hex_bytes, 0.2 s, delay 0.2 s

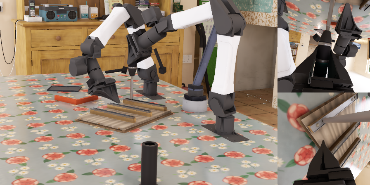R -74 439 1773, 44 80 -41, 49 -60 -64, 0. L -18 286 1793, -63 52 58, -68 -1 -73, 34. Camera 473, 0 22 98, 100 -2 0

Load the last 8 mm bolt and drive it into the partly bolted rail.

8007FD805800800800FFF804801806800800800ADD
